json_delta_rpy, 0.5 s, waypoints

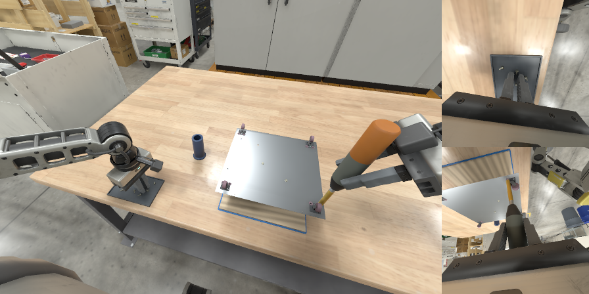R 362 -146 244, -2 68 -74, -100 -4 0, 34. L 342 335 19, 0 0 -100, -98 20 0, 9. Base. Head 16 46. Camera 118 22 508, 67 19 -72, 27 -96 0

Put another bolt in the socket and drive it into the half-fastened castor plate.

{"right": {"position": {"x": -0.3, "y": -0.1, "z": 1.0}, "rotation": {"roll": 0.1, "pitch": 0.1, "yaw": 0.0}, "grip": 0.00}, "left": {"position": {"x": 0.2, "y": 0.0, "z": -3.5}, "grip": 0.09}, "base": {"forward": 0.1, "left": 0.1, "turn_left": 0.0}, "head": {"pan": 0.2, "tilt": 0.0}}
